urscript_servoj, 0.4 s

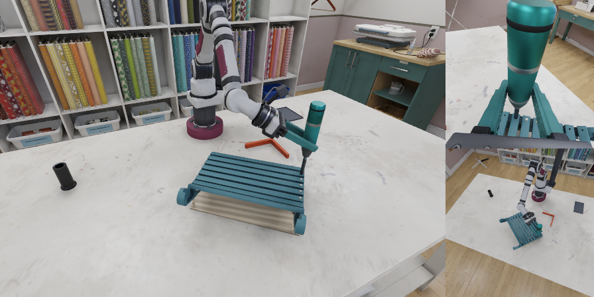R joints 9 37 102 71 63 30, 524 119 208, 49 75 -46, 84 -55 -1, 38. Camera 926 -336 564, -75 35 -56, 42 91 0
servoj([0.1524, 0.6468, 1.7831, 1.2454, 1.1061, 0.5298])
rq_move(135)

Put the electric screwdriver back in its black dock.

servoj([0.1515, 0.6492, 1.7837, 1.2454, 1.1014, 0.5295])
rq_move(255)
